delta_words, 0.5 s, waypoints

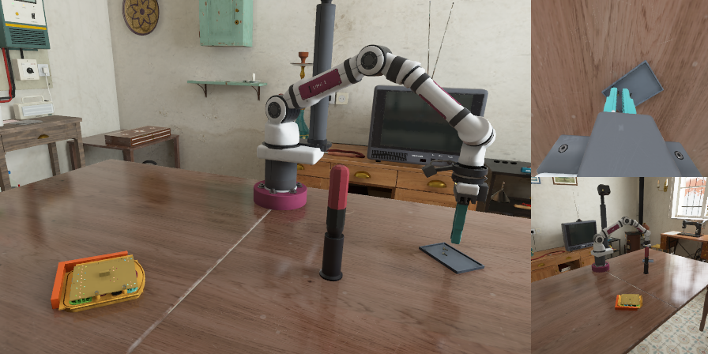R 451 373 751, 0 100 0, -39 0 -92, 9. Camera 416, 1 30 95, 100 -2 0

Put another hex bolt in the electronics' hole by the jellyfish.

R left 15 down 12 away 7 tipaway 0 open 2
